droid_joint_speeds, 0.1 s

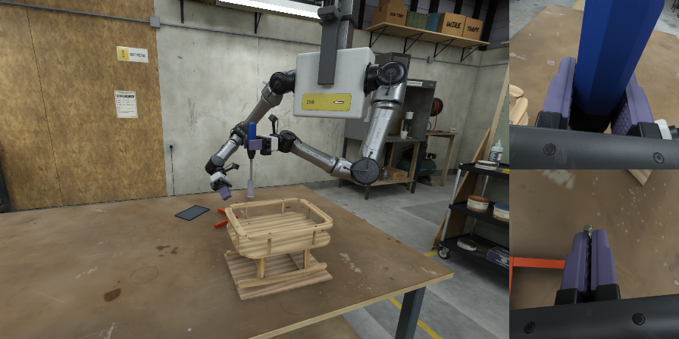R joints -10 44 -16 95 93 -47 61, 382 -306 139, 35 70 -62, 84 5 54, 2. L joints 19 -1 -73 107 -53 -55 -119, 389 -187 380, 88 -47 -2, -47 -88 0, 32. Torso joints 539. Base. Camera 1154 319 519, -82 -51 -25, -54 84 3

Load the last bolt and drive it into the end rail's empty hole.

[-0.17, -0.31, 0.09, 0.18, 0.45, 0.10, 0.65, 0.96, -0.01, 0.00, 0.00, 0.00, 0.00, 0.00, 0.00, 0.79, 0.000, 0.000, 0.000, 0.00]
